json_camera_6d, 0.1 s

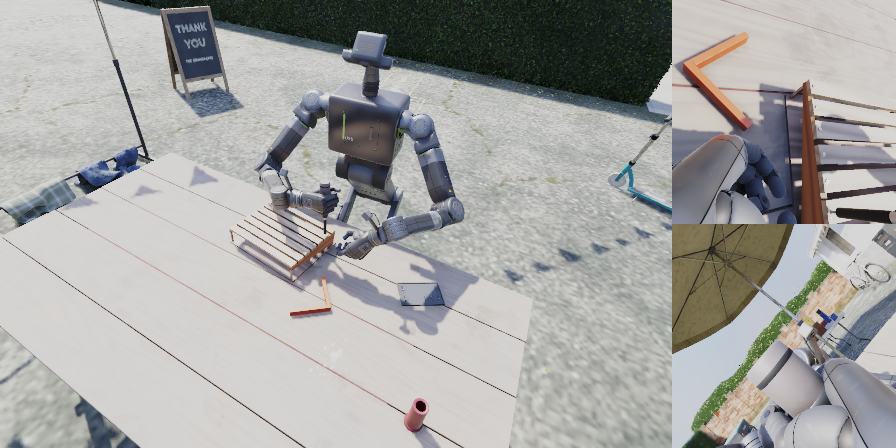R 20 -108 1196, 93 -28 24, 35 50 -79, 0, tips 36 65 102, 19 35 72, 5 33 72, -9 29 68, -21 28 67. L 19 59 1227, -51 -18 84, 54 -83 15, 5, tips 18 -33 107, 18 -62 108, 6 -43 74, -10 -41 66, -22 -39 60. Base. Camera 948, 5 -76 -65
{"right": {"position": [0.020, -0.108, 1.196], "rotation": [-0.101, -0.822, -0.560, 0.354, 0.496, -0.793], "gripper": 0.000, "thumb": [0.036, 0.065, 0.102], "index": [0.019, 0.035, 0.072], "middle": [0.005, 0.033, 0.072], "ring": [-0.009, 0.029, 0.068], "little": [-0.021, 0.028, 0.067]}, "left": {"position": [0.019, 0.059, 1.227], "rotation": [-0.668, -0.533, -0.520, 0.541, -0.827, 0.151], "gripper": 0.005, "thumb": [0.018, -0.033, 0.107], "index": [0.018, -0.062, 0.108], "middle": [0.006, -0.043, 0.074], "ring": [-0.010, -0.041, 0.066], "little": [-0.022, -0.039, 0.060]}, "base": [0.000, 0.000, 0.000]}

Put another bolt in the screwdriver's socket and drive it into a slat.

{"right": {"position": [0.020, -0.108, 1.196], "rotation": [-0.094, -0.825, -0.558, 0.355, 0.495, -0.793], "gripper": 0.000, "thumb": [0.034, 0.073, 0.097], "index": [0.021, 0.045, 0.054], "middle": [0.005, 0.042, 0.055], "ring": [-0.010, 0.043, 0.051], "little": [-0.022, 0.039, 0.047]}, "left": {"position": [0.019, 0.059, 1.227], "rotation": [-0.668, -0.533, -0.520, 0.542, -0.827, 0.152], "gripper": 0.005, "thumb": [0.018, -0.033, 0.106], "index": [0.018, -0.062, 0.108], "middle": [0.006, -0.044, 0.074], "ring": [-0.010, -0.040, 0.066], "little": [-0.021, -0.039, 0.060]}, "base": [0.000, 0.000, 0.000]}
